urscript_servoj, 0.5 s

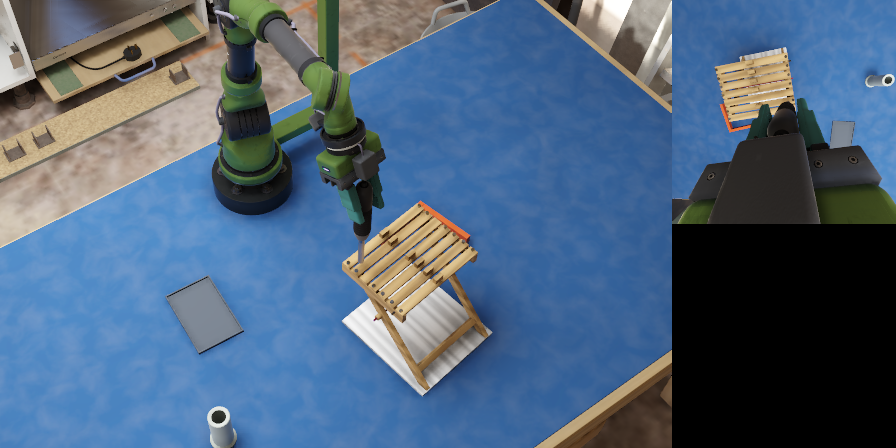R joints 18 0 13 83 -22 89 -40, 415 -15 385, 37 5 -93, 15 -99 1, 34. Camera 1139 -574 1605, -48 33 -81, 57 82 0
servoj([0.3085, 0.0065, 0.2316, 1.4549, -0.3765, 1.5545, -0.6917])
rq_move(163)

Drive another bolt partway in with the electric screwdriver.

servoj([0.3157, 0.0151, 0.2244, 1.4477, -0.3727, 1.5542, -0.7065])
rq_move(254)
